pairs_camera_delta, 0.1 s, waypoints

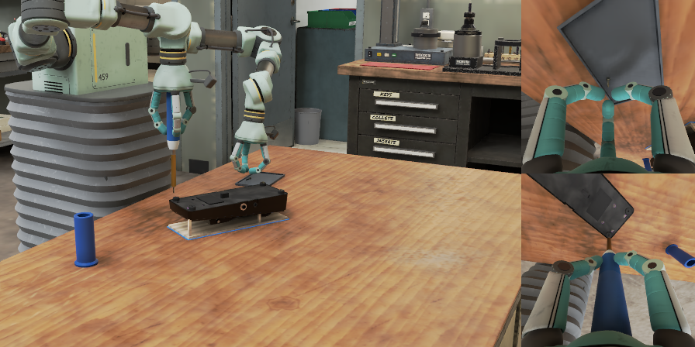R -198 -101 1706, -2 97 26, -74 16 -65, 22, tips 0 -17 146, 19 7 146, -16 12 146. L -40 -2 2149, -13 98 14, 95 17 -27, 12, tips 0 14 133, 12 -7 132, -12 -7 133. Base. Camera 576, 0 -97 -26

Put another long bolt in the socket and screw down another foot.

R: position x=+2 y=+2 z=+0 rotation rx=+0.4 ry=+0.0 rz=+0.1 grip=-15 thumb thumb_x=+1 thumb_y=+24 thumb_z=-13 index index_x=-35 index_y=-14 index_z=-25 middle middle_x=+32 middle_y=-19 middle_z=-24 | L: position x=+0 y=+0 z=+0 grip=-1 thumb thumb_x=+0 thumb_y=-1 thumb_z=+0 index index_x=+0 index_y=+0 index_z=+1 middle middle_x=+0 middle_y=+0 middle_z=+0 | base forward=+0 left=+0 turn_left=+0.0
